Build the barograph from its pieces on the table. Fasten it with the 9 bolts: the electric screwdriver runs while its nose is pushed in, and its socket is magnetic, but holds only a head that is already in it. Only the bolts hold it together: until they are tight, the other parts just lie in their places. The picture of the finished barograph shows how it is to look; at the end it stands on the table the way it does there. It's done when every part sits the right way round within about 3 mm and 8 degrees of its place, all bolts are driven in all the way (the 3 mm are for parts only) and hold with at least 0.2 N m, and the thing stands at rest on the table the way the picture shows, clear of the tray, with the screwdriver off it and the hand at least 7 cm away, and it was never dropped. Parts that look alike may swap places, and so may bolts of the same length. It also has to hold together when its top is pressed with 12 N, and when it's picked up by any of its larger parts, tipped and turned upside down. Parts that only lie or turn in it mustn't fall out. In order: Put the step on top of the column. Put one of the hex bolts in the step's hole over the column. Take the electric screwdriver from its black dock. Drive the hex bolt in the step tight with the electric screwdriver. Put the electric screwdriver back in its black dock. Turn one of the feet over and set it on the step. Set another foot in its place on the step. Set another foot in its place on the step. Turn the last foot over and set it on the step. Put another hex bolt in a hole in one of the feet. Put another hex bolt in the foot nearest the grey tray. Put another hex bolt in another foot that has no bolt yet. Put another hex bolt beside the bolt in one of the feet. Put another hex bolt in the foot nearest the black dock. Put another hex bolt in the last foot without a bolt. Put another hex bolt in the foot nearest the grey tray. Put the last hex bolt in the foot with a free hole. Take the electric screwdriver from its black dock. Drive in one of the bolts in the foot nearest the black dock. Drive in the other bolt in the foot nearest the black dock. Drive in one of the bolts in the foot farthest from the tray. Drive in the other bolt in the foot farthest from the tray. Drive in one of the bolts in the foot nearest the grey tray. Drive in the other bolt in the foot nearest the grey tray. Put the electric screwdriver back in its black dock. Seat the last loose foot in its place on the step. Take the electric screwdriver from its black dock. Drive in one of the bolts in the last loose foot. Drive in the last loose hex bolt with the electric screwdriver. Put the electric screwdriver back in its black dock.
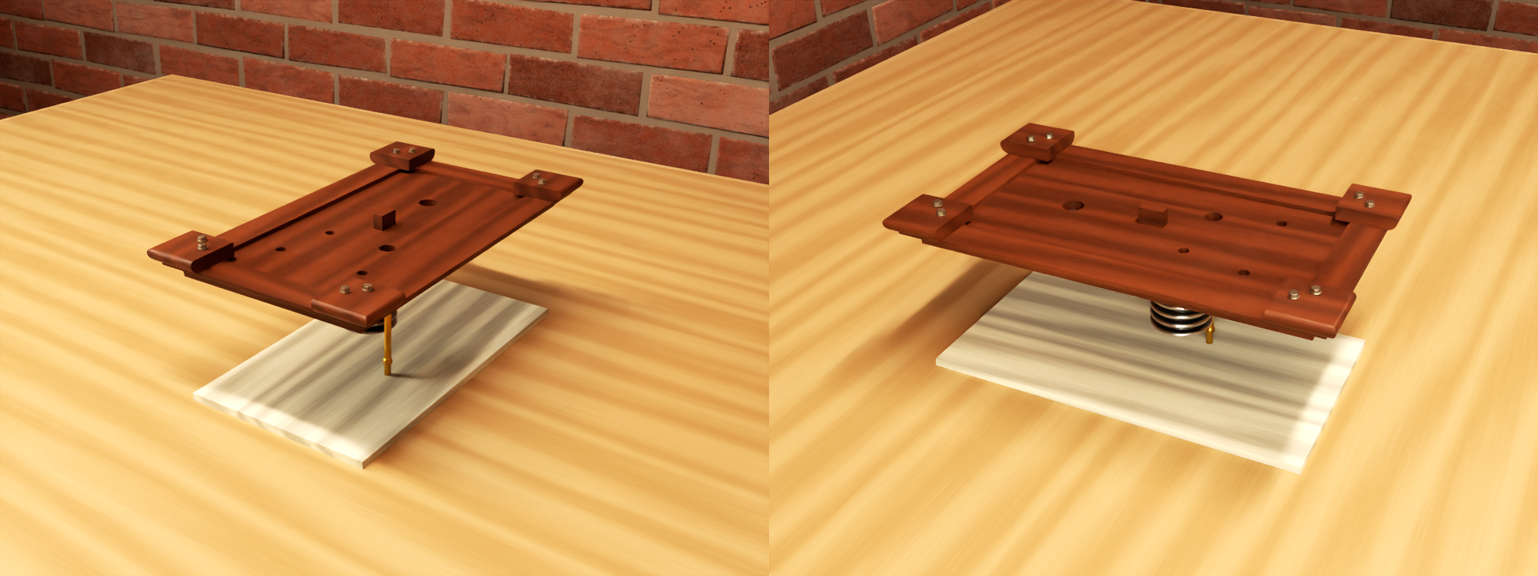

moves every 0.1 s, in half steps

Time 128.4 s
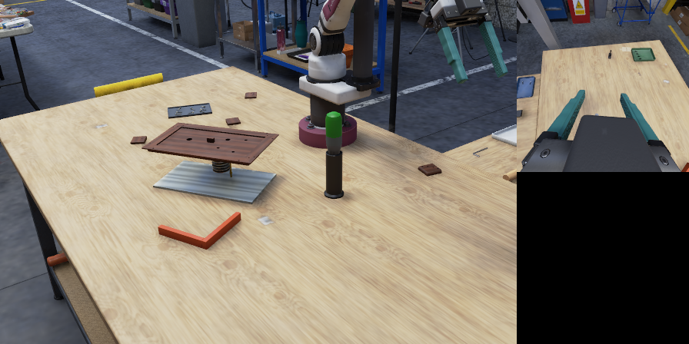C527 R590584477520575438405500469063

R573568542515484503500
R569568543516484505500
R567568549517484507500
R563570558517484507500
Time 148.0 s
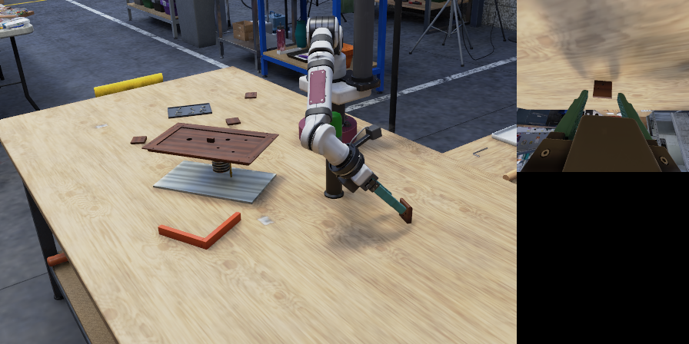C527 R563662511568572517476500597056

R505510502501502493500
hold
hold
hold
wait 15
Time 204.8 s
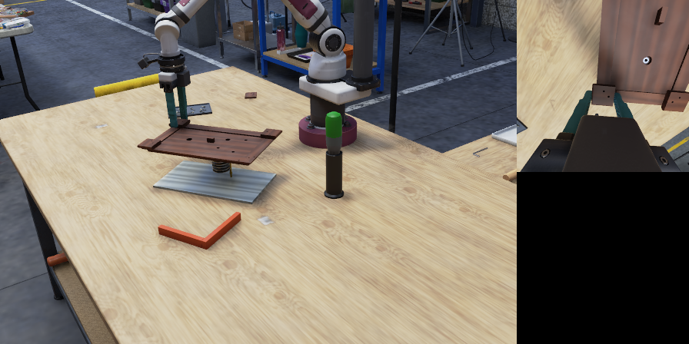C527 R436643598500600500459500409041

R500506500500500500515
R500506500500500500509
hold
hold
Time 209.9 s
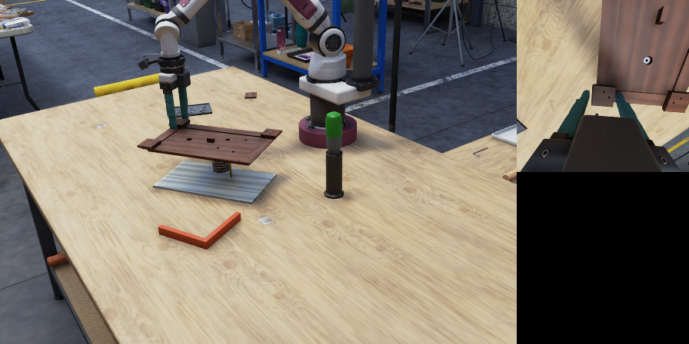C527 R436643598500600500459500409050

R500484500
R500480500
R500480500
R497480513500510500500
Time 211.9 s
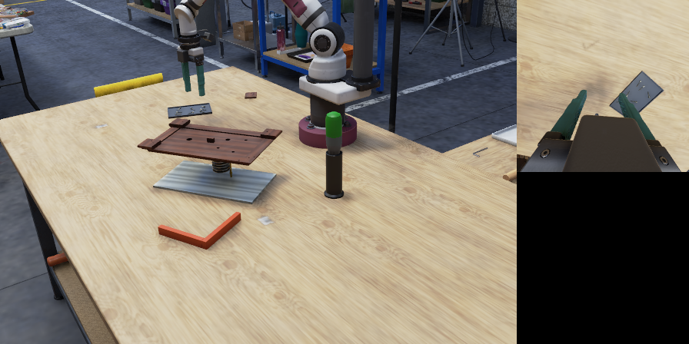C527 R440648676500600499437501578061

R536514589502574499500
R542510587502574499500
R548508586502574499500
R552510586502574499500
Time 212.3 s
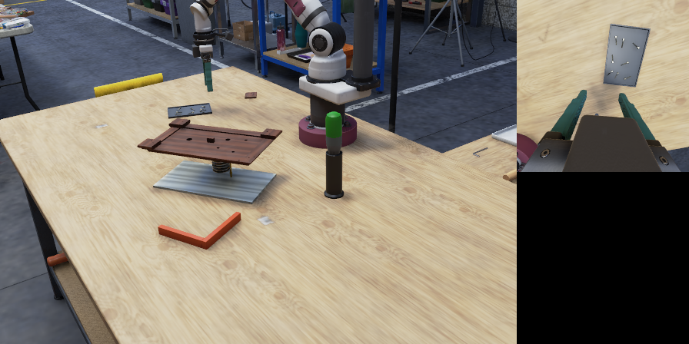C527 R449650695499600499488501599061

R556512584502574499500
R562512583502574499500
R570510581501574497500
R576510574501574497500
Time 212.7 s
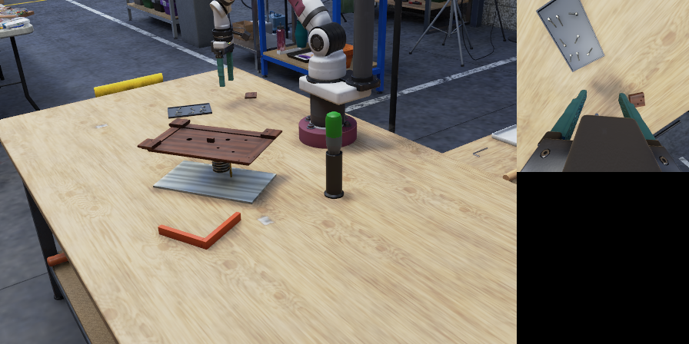C527 R464652712499600498542502591061

R576510565502572499500
R571510560502568499500
R563508558501564497500
R551508548501550497500
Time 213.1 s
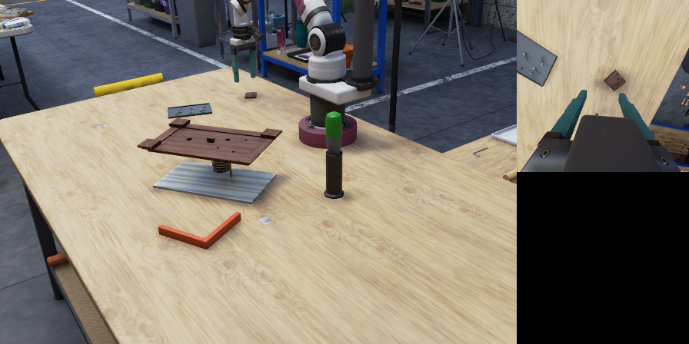C527 R478654724499600499580502560061

R538508535502534499500
R522506520502520499500
hold
hold
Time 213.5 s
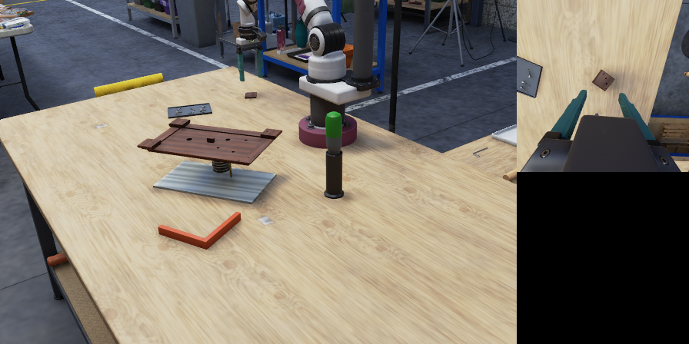C527 R482655728499600499587501549061

R500500500
hold
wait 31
R498504501504506500500
R496510502509516500500
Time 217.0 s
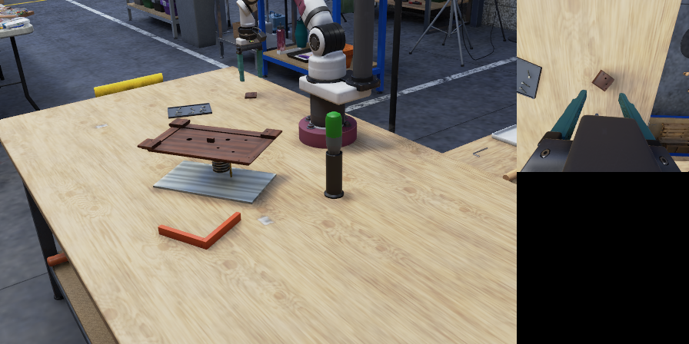C527 R482655728500600500587500549061

R495516503514526502497
R496522504521536503507
R498524505524542503505
R496524506523542506500
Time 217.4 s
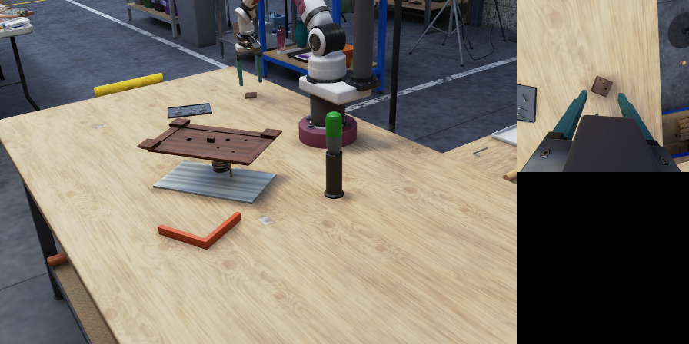C527 R481659729500599513596496528058

R496522504522536507506
R496518502519530506500
R499518503514524506500
R500522504509516504500
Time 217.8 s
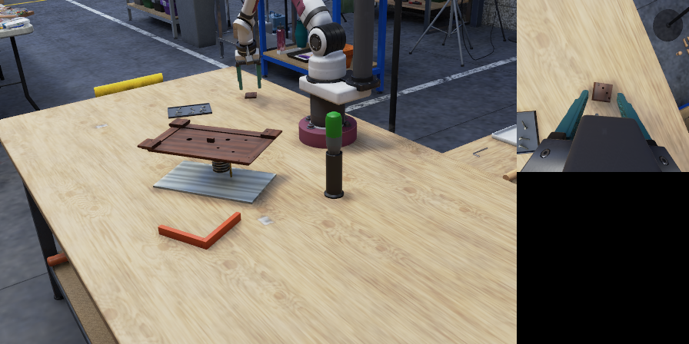C527 R481665730501596528600499500054

R502524504506510504500
R502522504
R501520502
R501520502
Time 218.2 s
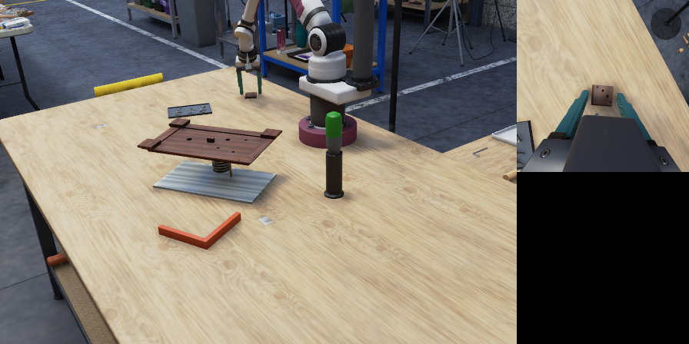C527 R481670731501595531600500496054

R499516503
hold
R500502500500500500460
R500500500500500500460
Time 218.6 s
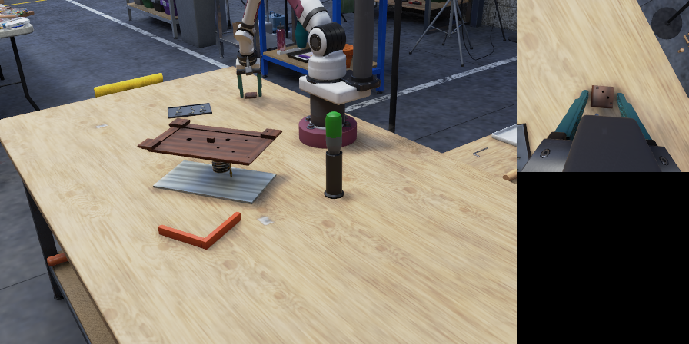C527 R481672731501595531600500496054

R500500500500500500460
R500500500500500500460
R500500500500500500490
R500500500500500500490
R500500500500500500490
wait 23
R500492500
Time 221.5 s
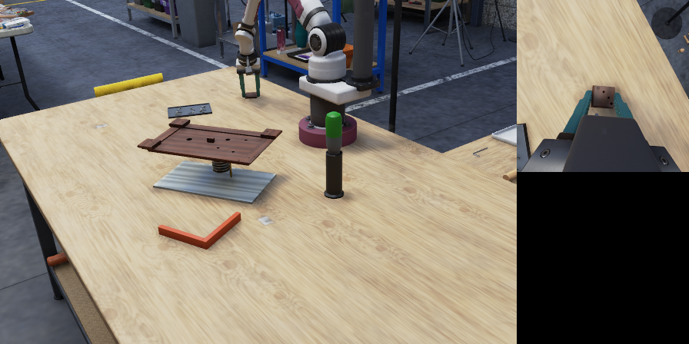C527 R481672731501595531600500496041

R500482500
R497476495497500504500
R491474487493500508500
R486478473488502515500
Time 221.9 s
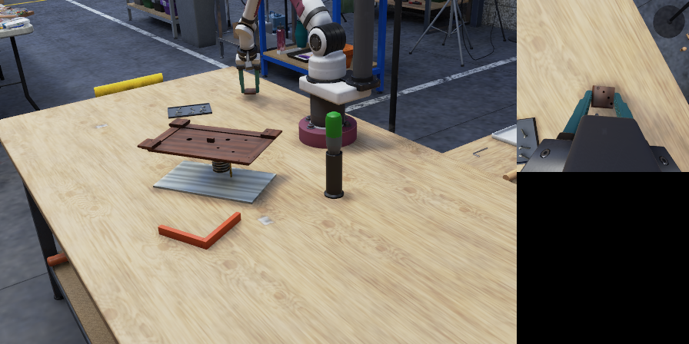C527 R480667729498596529600503496041

R481484463480504523500
R477486451474504529500
R474488444471504531500
R467488431458506532500
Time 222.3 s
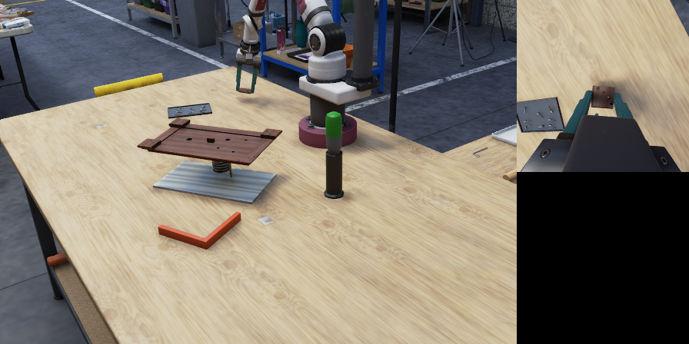C527 R476664721483597516598519491041

R459484415445508537500
R456482404436506537500
R456486401430504533500
R456494401425504525500
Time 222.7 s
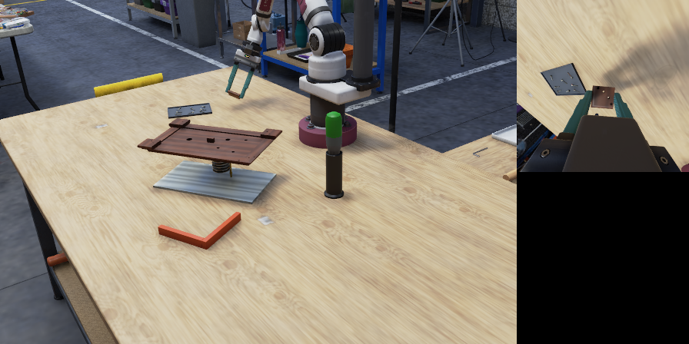C527 R466660700456586474589536472041

R456500401422500515500
R460506399422496506500
R465512401421494500500
R470514410428492494500
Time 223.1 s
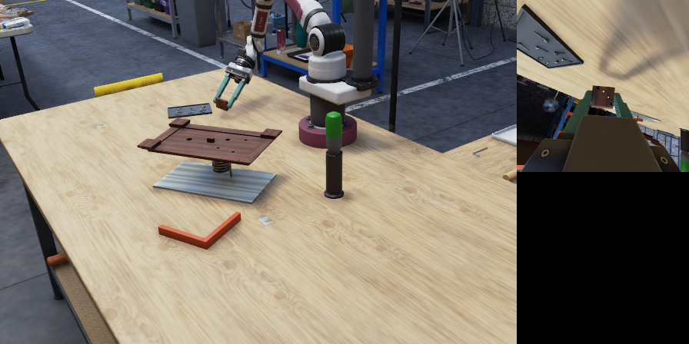C527 R457661679453556431588520457041

R475512423436488490500
R485518445453490490500
R497528472475496495500
R503526492
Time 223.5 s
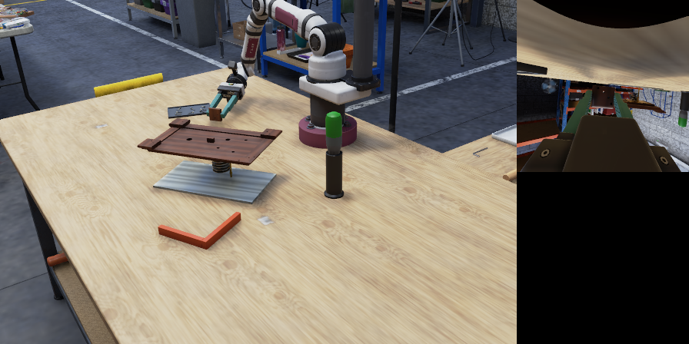C527 R453665667461531413591501459041

R501514497499500498500
hold
R500500500
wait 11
R500502500
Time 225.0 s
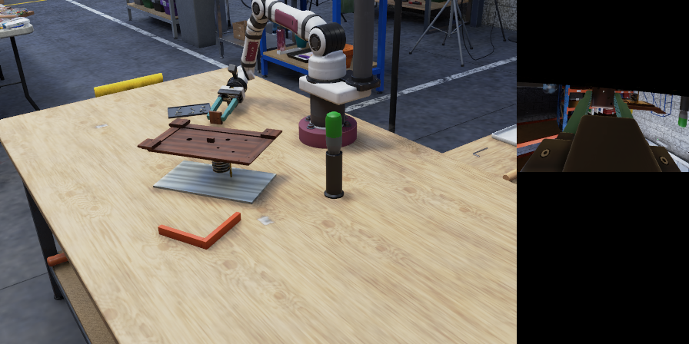C527 R453667667461531413591500459041

R500504500
R500506500
hold
hold
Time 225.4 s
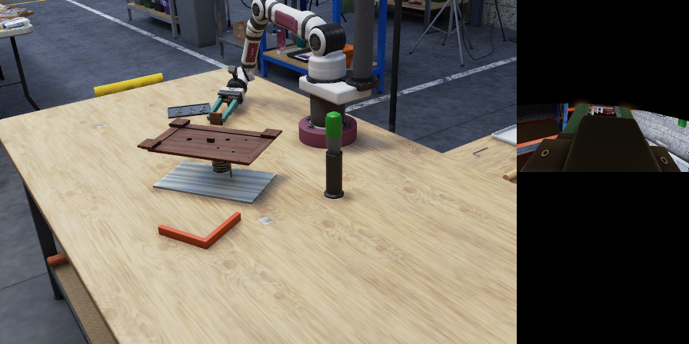C527 R453668667461531413591500459041

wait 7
R500502500
hold
hold
R502502499500500500500
hold
hold
hold
hold
hold
hold
R500502500500500500515
R500502500500500500513
hold
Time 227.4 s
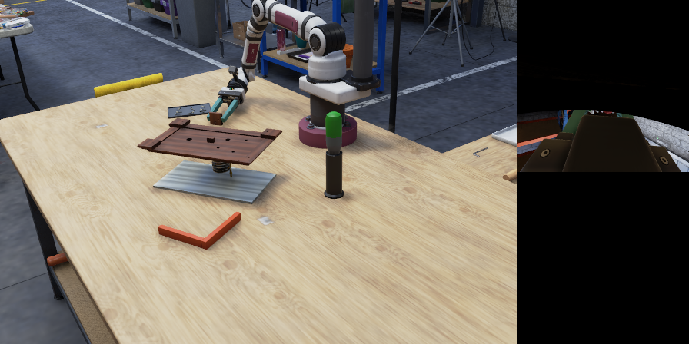C527 R454668667461530413591500459042

R500502500
hold
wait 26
R501498502
R506492512
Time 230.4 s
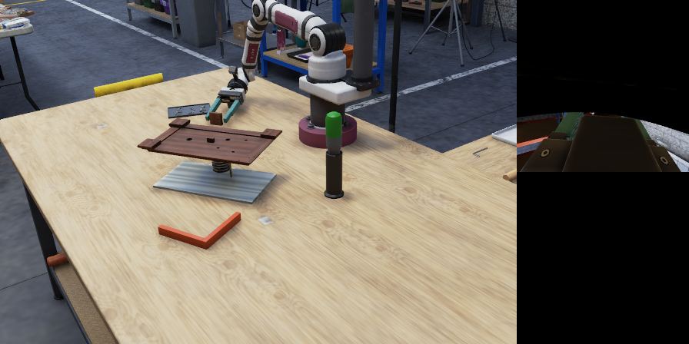C527 R454668667461530413591500459054

R510486524
R512484528
R513482525503498501500
R512482519511492504500
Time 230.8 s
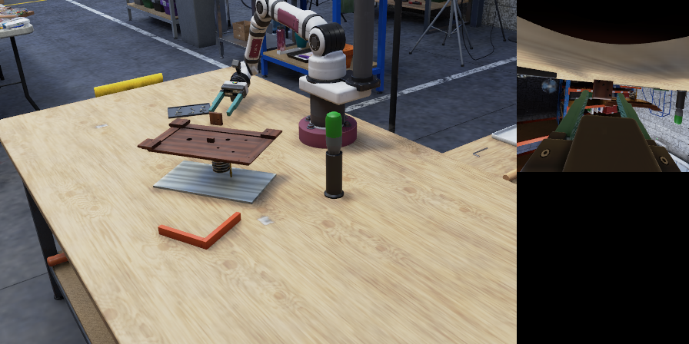C527 R457664673462532413592501460054

R510482511521484510500
R504482498535472516500
R499484489547462521504
R499482485549454522500
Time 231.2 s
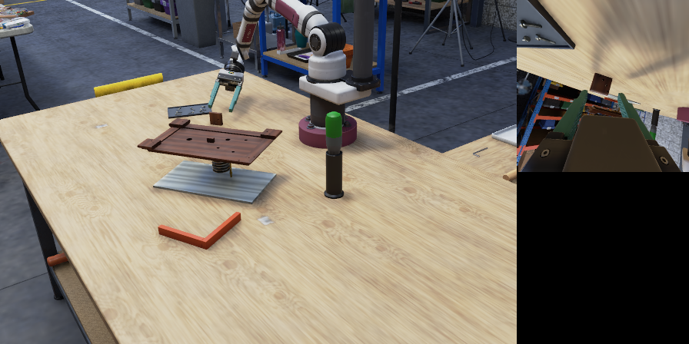C527 R457660672476552418596522485058

R496480484549448522500
R495482485548444520497
R495484487545444518500
R498482487541440515508
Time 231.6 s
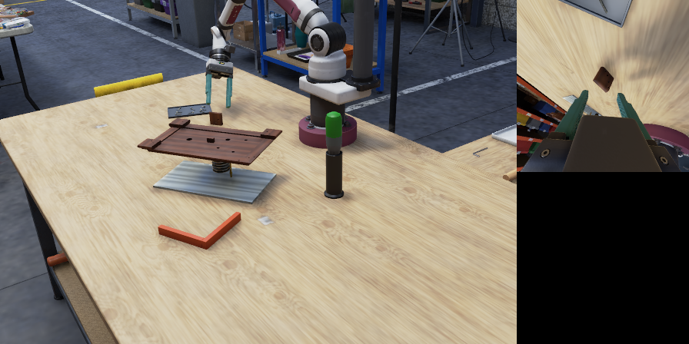C527 R457657669494575434590532529055

R498482487538438512500
R498482487537436511500
R497484490533434508500
R498490492530434503500
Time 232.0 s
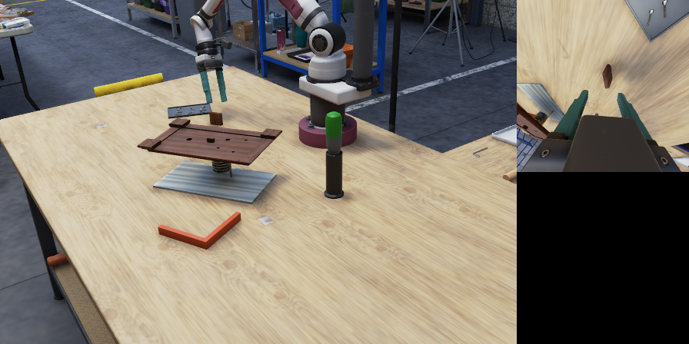C527 R456653666516592463557522579056

R496496493531432500500
R495500491529432496500
R495502491526432494500
R495508491524432490500
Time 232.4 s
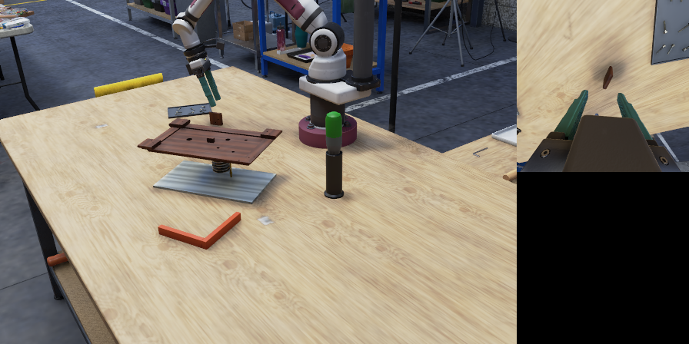C527 R455653665530595496509501600056

R495512491524432486500
R494516492524432481500
R495518494525434478500
R492518493523436475500
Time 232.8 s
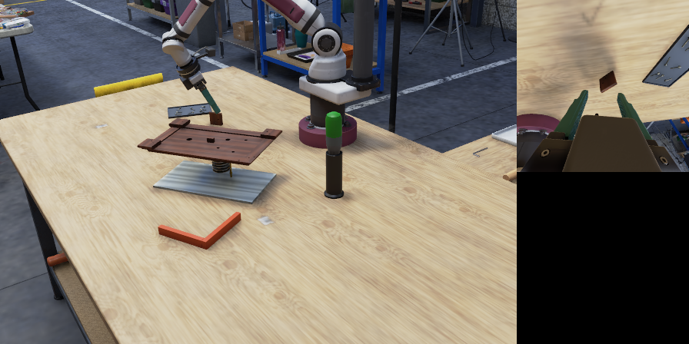C527 R454657663538587531458486590056

R492518493523436470500
R491518491523438466500
R492518488522442464500
R489516488522446464500
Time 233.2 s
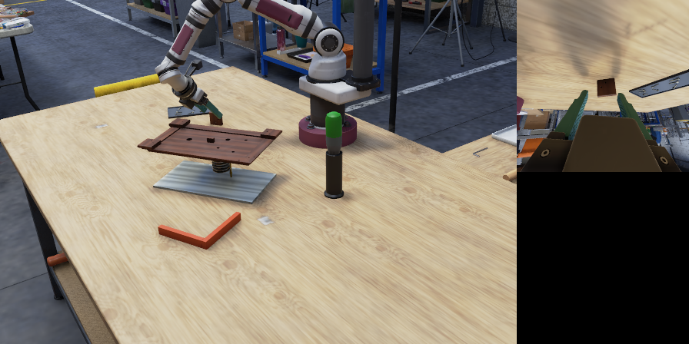C527 R452661661537569562420491559056

R491514491520456465500
R498514501514470475500
R502514508507484487500
R503508505503494496500
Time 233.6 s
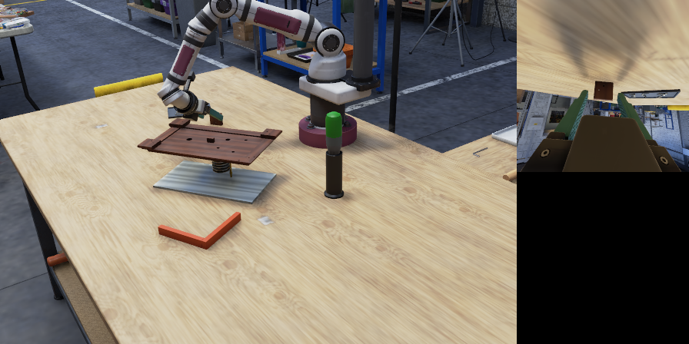C527 R451664661534557575409500541056

R501502502
hold
hold
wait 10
R501502502
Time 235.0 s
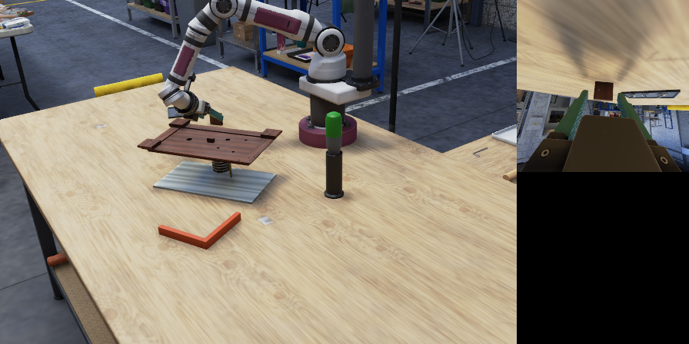C527 R451664662534557575409500541056

R503508510
R504512516
R505514518
R506514517
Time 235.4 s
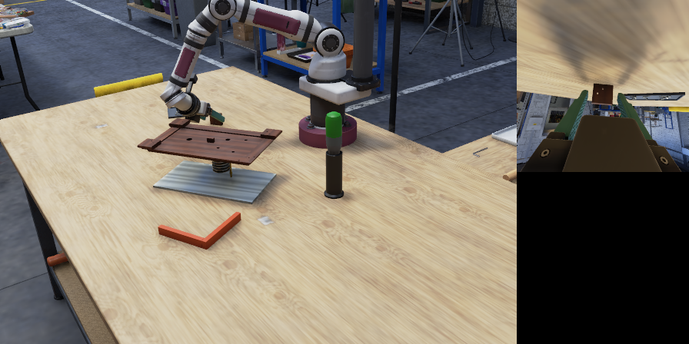C527 R452666665534557575409500541056

R506512517
R505510515
hold
hold
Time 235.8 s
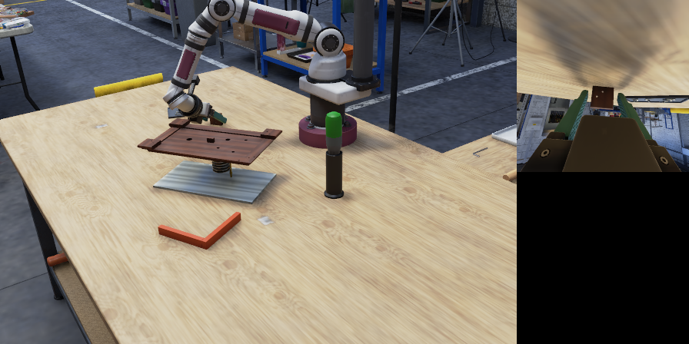C527 R453668667534557575409500541056

R500500500500500500460
R500500500500500500460
R500500500500500500460
R500500500500500500490
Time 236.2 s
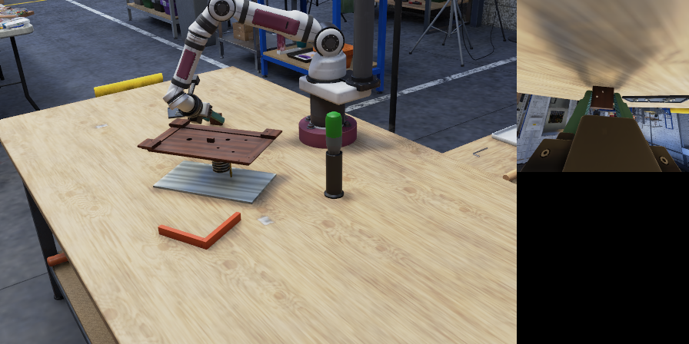C527 R453668667534557575409500541041

R500500500500500500490
R500500500500500500490
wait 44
R500492500
R498478501
R497468495500504504500
R492462484502508513500
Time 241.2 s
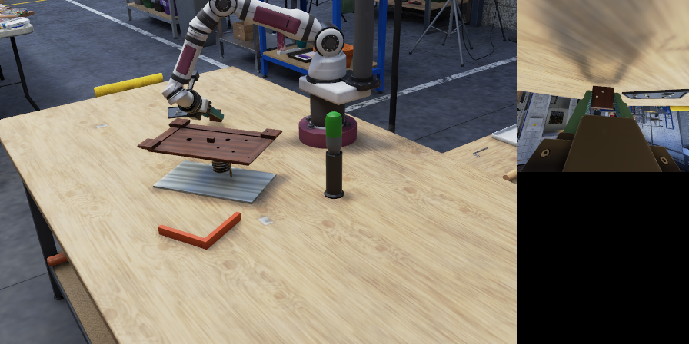C527 R453665667534558574409499541041

R485458463504514525500
R479454437506524539500
R474452421507530550500
R472450413507536553500
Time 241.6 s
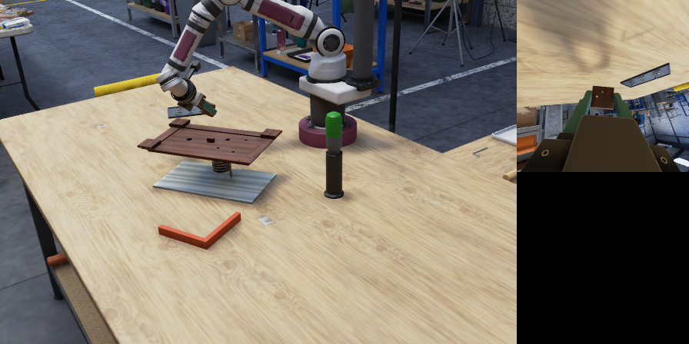C527 R449655657529562573418477552041

R474452412507538553500
R481456413504540552500
R488458414503540550500
R492458414503542550500
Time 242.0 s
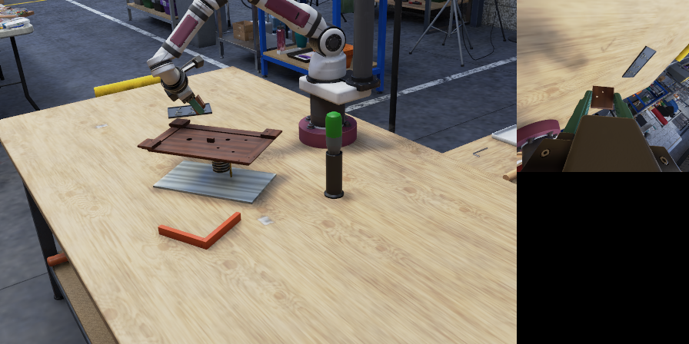C527 R444644636522570568456445571041

R498460411502544548500
R504462406501546547500
R507468404500548545500
R509472403499548543500
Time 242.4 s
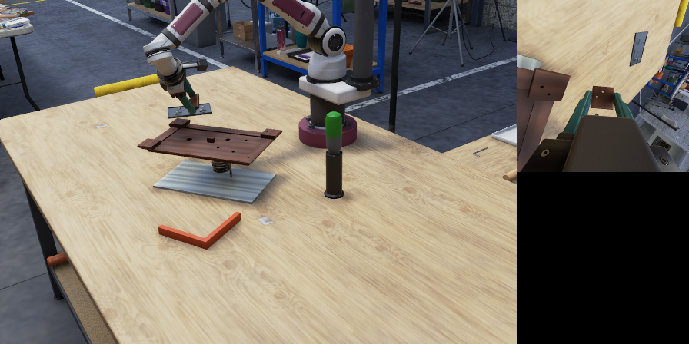C527 R444635615518576563504436576041

R513476402501550542500
R517480402501552542500
R524488402500552540500
R532498403501554538500
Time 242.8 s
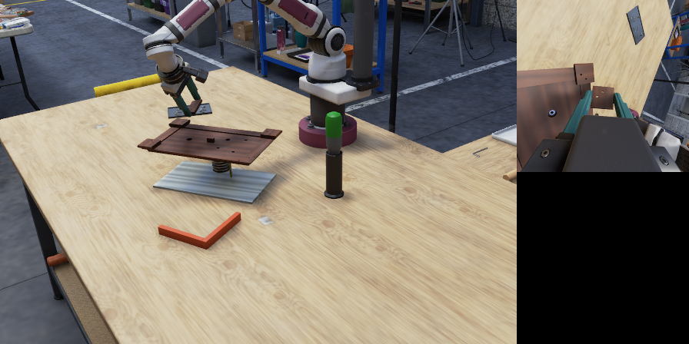C527 R448631594516580558550443565041

R537506405502554535500
R541510405502554535500
R548510404504554534500
R553508406505554531500
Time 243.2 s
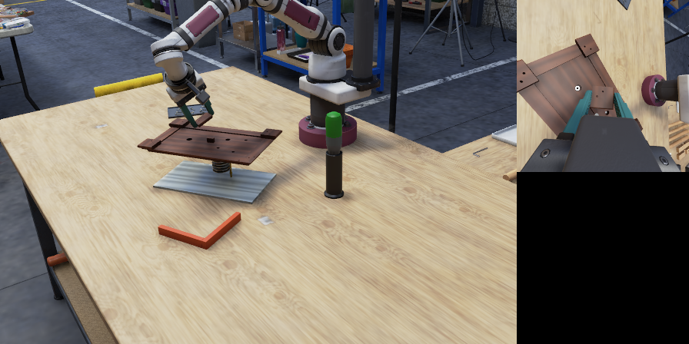C527 R457632573517582555584459535041

R559508409505554531500
R566512413506554530500
R569514416507554528500
R571514419509554527500
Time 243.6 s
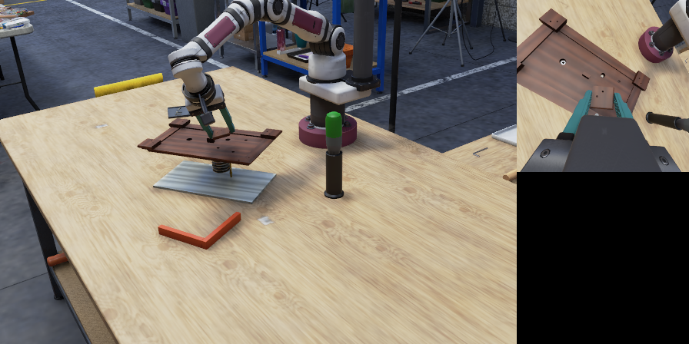C527 R470634554519583553598480496041

R566512426511552526500
R559510434510548524500
R544514451507536519500
R526524471505520511500
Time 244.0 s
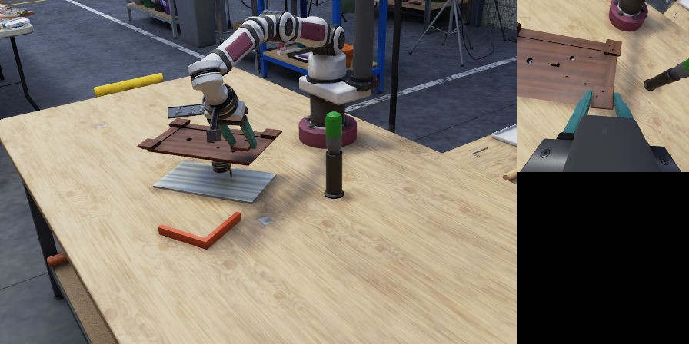C527 R483636540522583552593499463041

R512526487
R503514496500504500500
hold
R499500498500500500500
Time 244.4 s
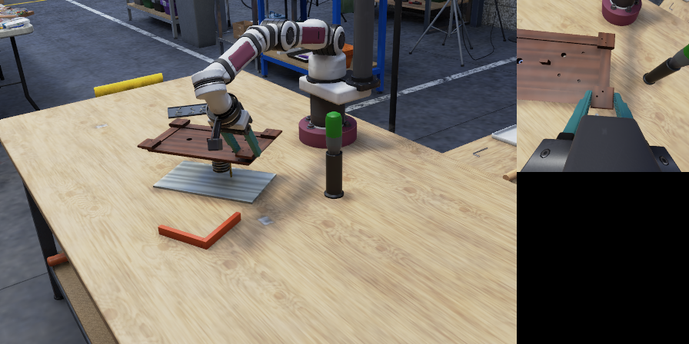C527 R484640539523582552591501459041

hold
hold
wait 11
R500502500
R500506500
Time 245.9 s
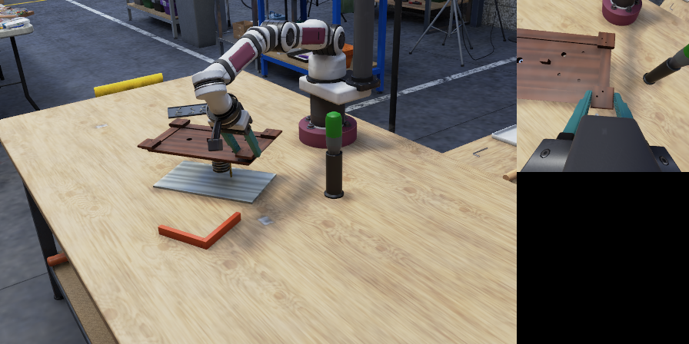C527 R484640538522582552592501460041

R500510500498500501500
R500510500
R499506498
R497506499
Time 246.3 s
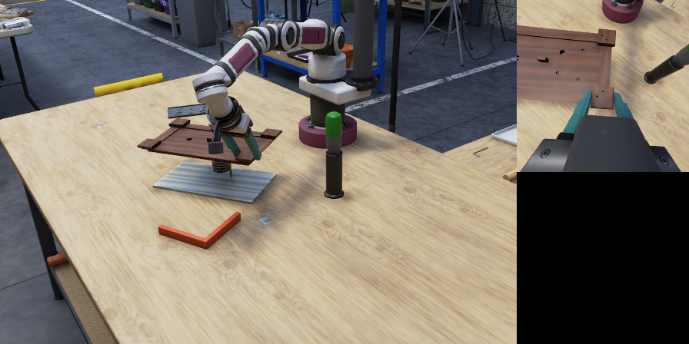C527 R484642538522583552592501460041

hold
hold
R500504500500500500500
hold
